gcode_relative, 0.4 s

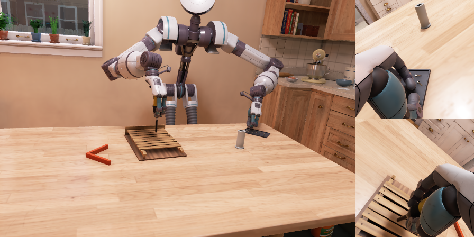R 779 -398 173, -10 -4 -99, 99 9 -11, 21, tips 22 38 153, 34 78 154, 9 81 154. L 603 240 16, 0 -18 -98, -96 26 -5, 1, tips 25 -43 133, 27 -73 135, 9 -54 93. Base. Camera 2050 -702 539, -91 30 -29, 29 96 8

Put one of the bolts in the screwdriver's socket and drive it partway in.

T1 G91 G1 X0.0 Y0.0 Z0.0 A0.0 B0.0 C0.0 S6.0
T2 G91 G1 X-0.2 Y-0.1 Z-2.7 A0.0 B0.0 C0.0 S0.0
